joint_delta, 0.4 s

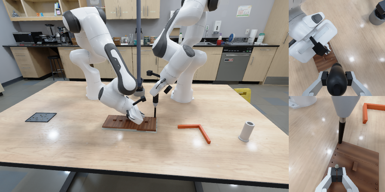R joints 25 31 20 129 89 36 28, 378 66 48, -27 72 -64, 94 35 -1, 2. L joints 42 -16 -17 159 42 44 -122, 360 146 199, -23 -49 -84, -91 42 0, 33. Camera 1050 144 532, -88 -8 -46, -9 100 -1

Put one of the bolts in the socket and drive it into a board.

R501515500492509495487499 L501505497500506498492468
